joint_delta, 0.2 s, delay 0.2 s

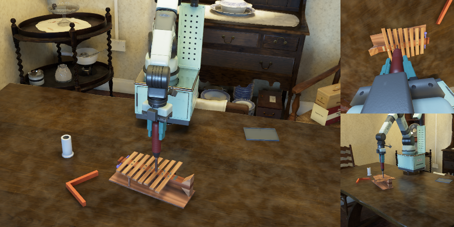R joints -19 31 -10 108 8 40 18, 456 59 232, 2 0 -100, -25 -97 -1, 32. Camera 1684 339 1072, -84 -16 -51, -21 98 4

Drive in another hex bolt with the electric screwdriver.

R498497498504497496502468
